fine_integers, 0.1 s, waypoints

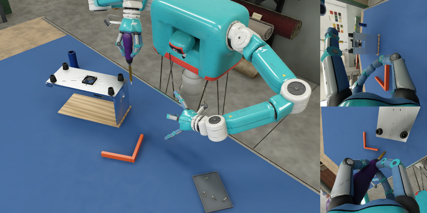R 465 48 328, 34 24 -91, -93 22 -29, 24, tips 0 -22 121, 16 0 118, 0 15 118, -20 0 120. L 436 234 122, 6 -95 -32, -84 12 -53, 0, tips 0 7 107, 90 0 114, 0 -4 106, -89 0 115. Base. Camera 1054 800 910, -53 -53 -66, -71 70 1
46519,4810,32761,-17337,20850,-512,2368,0,-2168,12061,1631,0,11783,0,1540,11841,-2029,0,12012,43555,23356,12176,10931,-19111,14282,0,0,696,10729,8980,0,11356,0,-431,10572,-8881,0,11481,0,0,0

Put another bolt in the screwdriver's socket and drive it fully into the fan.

50984,-1948,35514,-15978,21997,-857,955,-100,415,10364,-266,-1100,10580,-600,40,10988,1264,-1000,9613,44741,29187,11508,8826,-24338,12776,658,0,996,11129,9580,0,10856,0,-1031,11072,-9581,0,10881,33,2,-1
